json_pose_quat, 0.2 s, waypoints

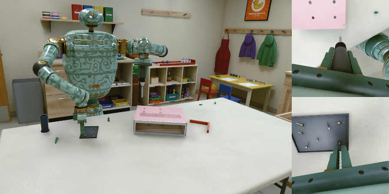R 537 -190 33, 0 0 -100, 98 -18 0, 7. L 398 255 297, 1 0 -100, -71 -71 -1, 33. Base. Camera 1681 -419 600, -84 46 -30, 47 88 4
{"right": {"position": [0.537, -0.190, 0.033], "rotation": [0.000, -0.767, -0.642, -0.001], "gripper": 0.007}, "left": {"position": [0.398, 0.255, 0.297], "rotation": [0.001, -0.923, 0.384, -0.006], "gripper": 0.033}, "base": [0.000, 0.000, 0.000]}

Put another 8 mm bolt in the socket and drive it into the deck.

{"right": {"position": [0.537, -0.188, 0.020], "rotation": [-0.004, -0.782, -0.624, 0.000], "gripper": 0.009}, "left": {"position": [0.398, 0.255, 0.298], "rotation": [0.003, -0.925, 0.381, -0.002], "gripper": 0.000}, "base": [0.000, 0.000, -0.001]}
